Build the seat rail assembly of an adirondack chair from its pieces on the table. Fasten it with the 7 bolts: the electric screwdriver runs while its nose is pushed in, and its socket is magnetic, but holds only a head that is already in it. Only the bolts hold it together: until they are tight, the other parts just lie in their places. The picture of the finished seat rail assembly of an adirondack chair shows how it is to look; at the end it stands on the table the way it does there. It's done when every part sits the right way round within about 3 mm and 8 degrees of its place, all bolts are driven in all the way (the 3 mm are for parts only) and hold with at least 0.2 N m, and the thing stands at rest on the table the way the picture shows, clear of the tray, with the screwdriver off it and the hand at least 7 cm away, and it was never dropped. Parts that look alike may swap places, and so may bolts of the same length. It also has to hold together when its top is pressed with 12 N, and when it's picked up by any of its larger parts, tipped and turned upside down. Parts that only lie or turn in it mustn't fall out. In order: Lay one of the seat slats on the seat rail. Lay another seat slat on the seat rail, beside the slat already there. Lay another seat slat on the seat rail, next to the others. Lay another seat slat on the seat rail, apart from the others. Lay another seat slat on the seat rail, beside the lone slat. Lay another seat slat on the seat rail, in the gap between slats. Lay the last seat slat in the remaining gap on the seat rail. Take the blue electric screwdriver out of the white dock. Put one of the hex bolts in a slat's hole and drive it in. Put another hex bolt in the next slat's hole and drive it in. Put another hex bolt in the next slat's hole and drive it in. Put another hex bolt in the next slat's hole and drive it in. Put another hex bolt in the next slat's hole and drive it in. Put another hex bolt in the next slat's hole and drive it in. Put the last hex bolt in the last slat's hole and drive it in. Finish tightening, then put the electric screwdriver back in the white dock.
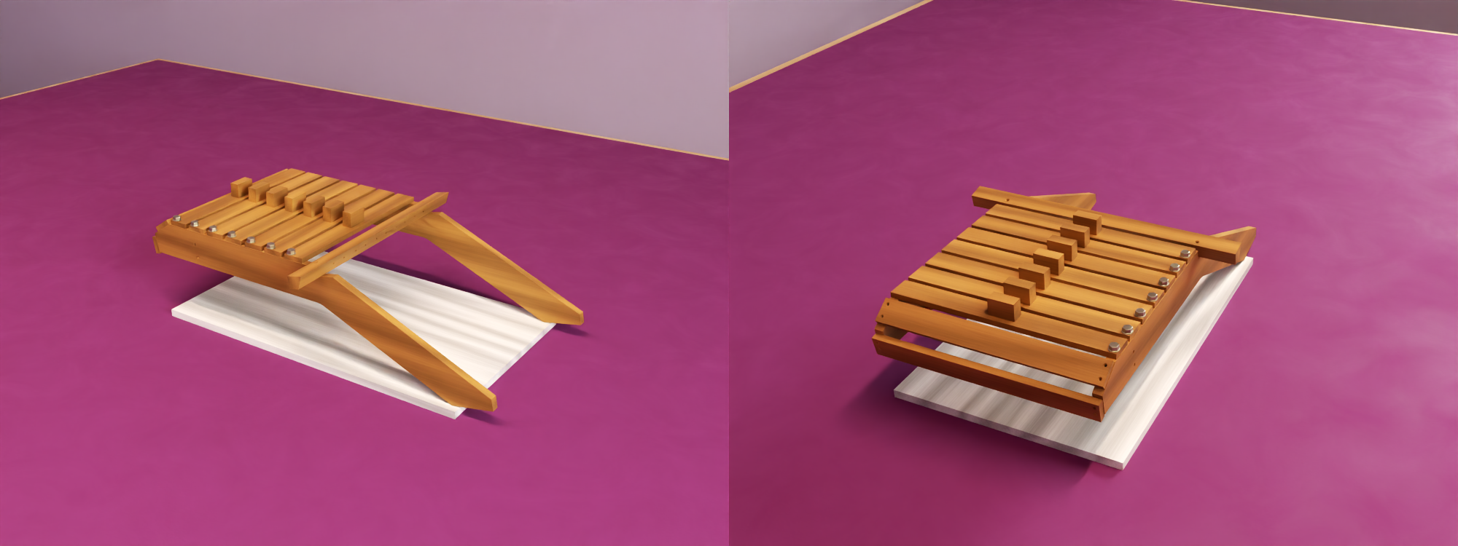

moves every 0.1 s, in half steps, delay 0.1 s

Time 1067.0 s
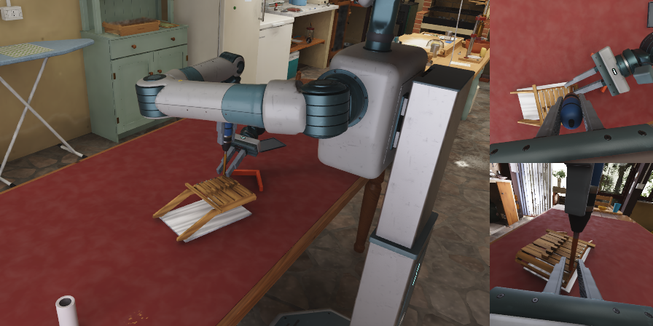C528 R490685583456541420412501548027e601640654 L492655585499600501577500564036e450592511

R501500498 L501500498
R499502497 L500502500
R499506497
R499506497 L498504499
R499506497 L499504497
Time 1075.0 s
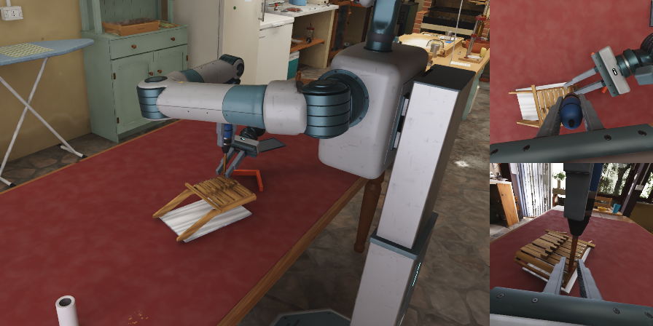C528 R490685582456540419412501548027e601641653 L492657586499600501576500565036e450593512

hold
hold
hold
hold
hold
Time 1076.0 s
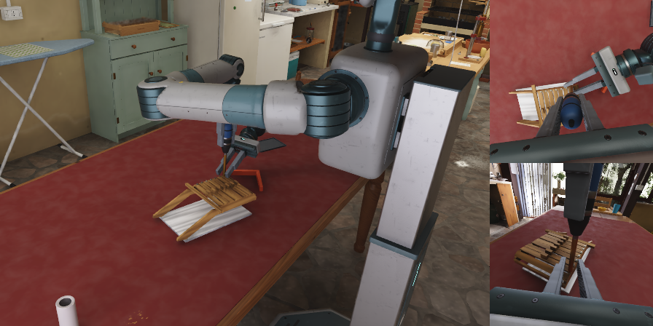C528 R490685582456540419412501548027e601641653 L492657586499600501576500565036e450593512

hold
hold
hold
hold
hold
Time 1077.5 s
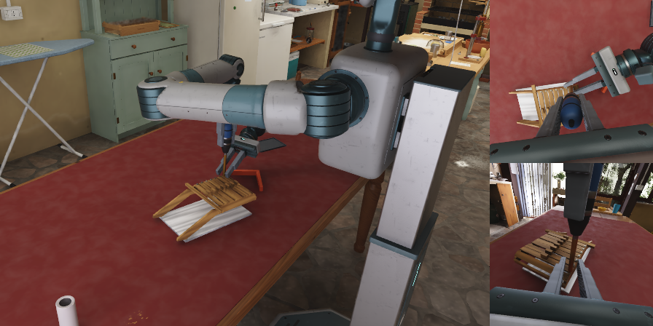C528 R490685582456540419412501548027e601641653 L492657586499600501576500565036e450593512

hold
hold
hold
hold
hold
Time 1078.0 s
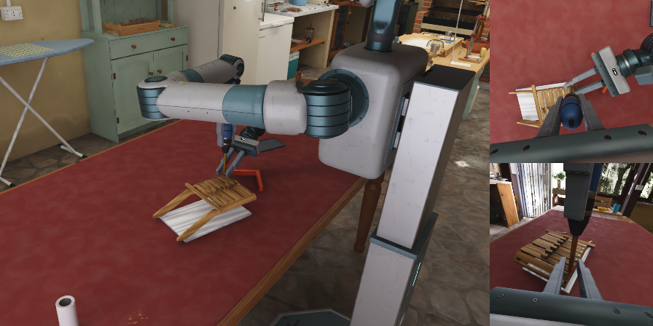C528 R490685582456540419412501548027e601641653 L492657586499600501576500565036e450593512

hold
hold
hold
hold
hold
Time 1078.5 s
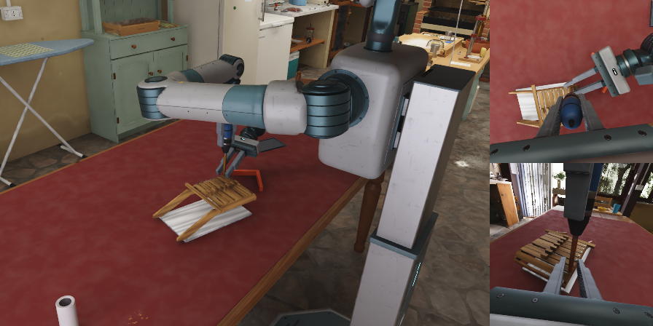C528 R490685582456540419412501548027e601641653 L492657586499600501576500565036e450593512

hold
hold
L499506497
L499496497
R503508499 L500486496
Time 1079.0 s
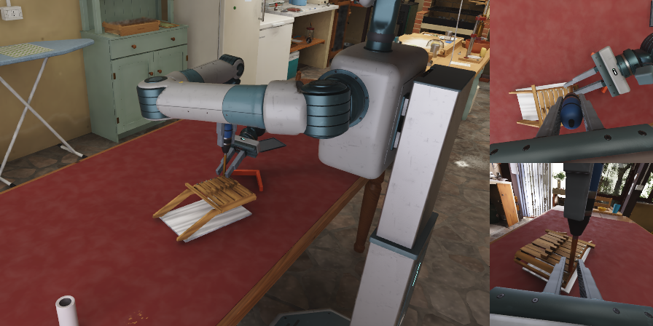C528 R490685582456540419412501548027e601641653 L492657586499600501576500565036e450593512

L502474496
R503506499 L502466496
R505496498 L501460498
R504484495 L502464496
R491476485 L488478486
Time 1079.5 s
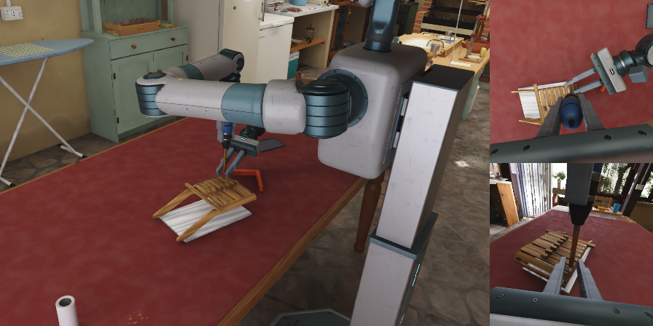C528 R490685582456540420412501548027e601641653 L492652586499600501576500565036e450591512

R472472473 L472488473
R455478457 L451496456e476494444
R440486447 L439498444
R432492439 L430500438
R429496436 L432500439
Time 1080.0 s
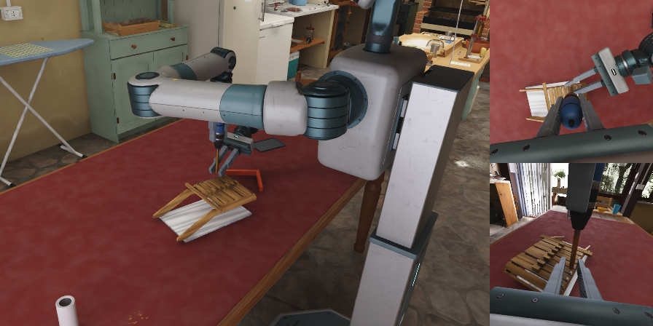C528 R482682576456541420412501548027e594641653 L484651579499600501576500565036e447589504

R430498438 L434500440
R433504442 L440502442
R449512455 L454508455
R467518469 L471514471
R486518486 L488514486
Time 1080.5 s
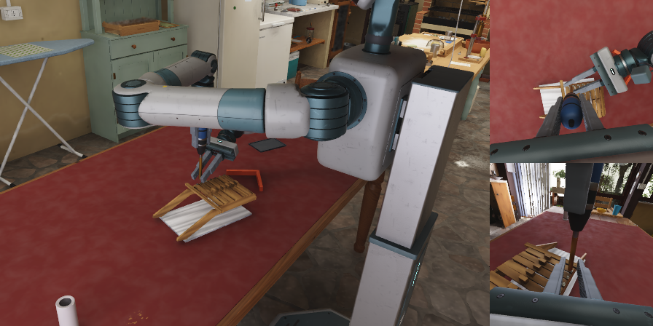C528 R469682565457541420412501548027e579643647 L471652568499600501576500565036e442589489

L498508495
hold
hold
hold
hold
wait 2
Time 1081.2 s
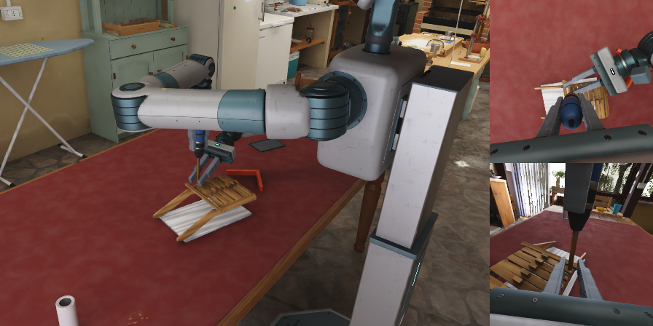C528 R468685564456541420412501548027e577645645 L470654567499600501576500565036e442591487

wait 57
R501500498 L503500499
R501504498 L500504500
L500506500
R501504498
R501504498 L500500500
R501506498 L500500500
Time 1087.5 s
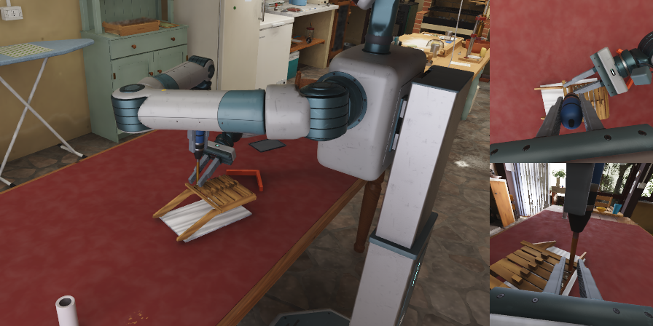C528 R468685564456541420412501548027e577645644 L470655567499600501576500565036e442591487

L498500499
L499500497
L500498496
L502500496
hold
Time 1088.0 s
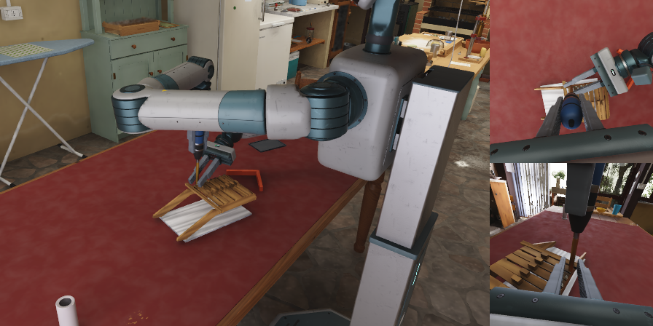C528 R467685564456540420412501548027e577646644 L470656567499600501576500565036e442592487

L503502499
R503506499 L503504499
L502504501
L500506500
L498506499
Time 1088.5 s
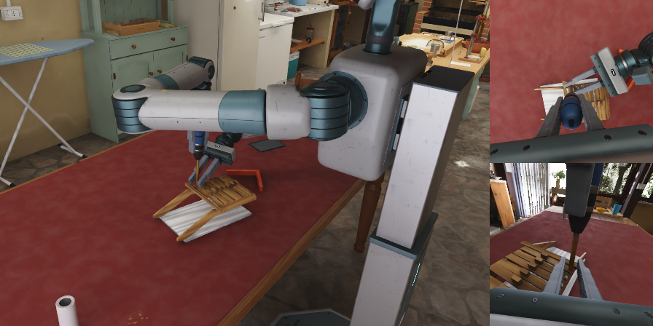C528 R467685564456540420412501548027e577646644 L470656567499600501576500565036e442592487

hold
R504506500 L499506497
L500508496
hold
R503506499
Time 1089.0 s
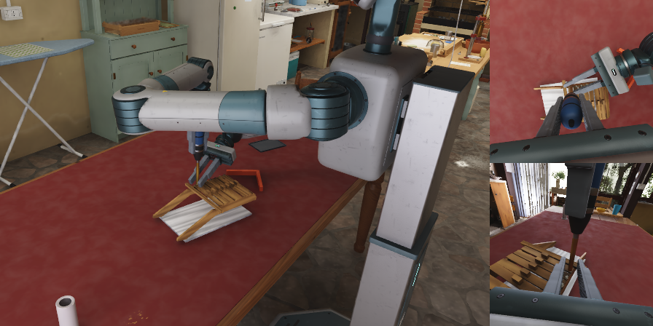C528 R468685564456540420412501548027e577646644 L470656567499600500576500565036e442592487

L503508499
hold
L502508501
L498508499
L498510504
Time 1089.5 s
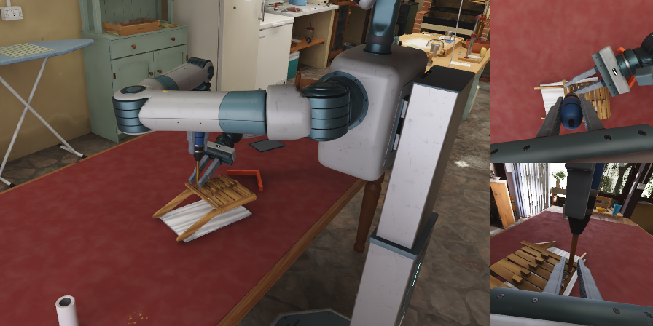C528 R468685563456540420412501548027e577646644 L469657567499600500576501565036e442592487

hold
hold
hold
hold
hold
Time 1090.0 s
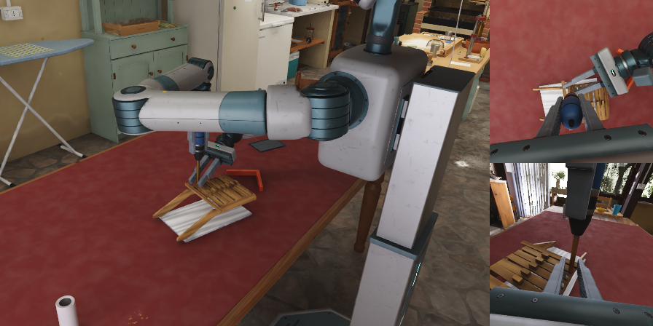C528 R468685564456540420412501548027e577646644 L470657567500600501576499565036e442593487

hold
hold
hold
hold
hold
